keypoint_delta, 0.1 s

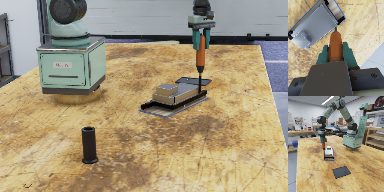R 215 343 1733, -1 100 1, 91 0 41, 32. Camera 570, -1 30 95, 100 2 0

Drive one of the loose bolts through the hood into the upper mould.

R500500500529500513471500487
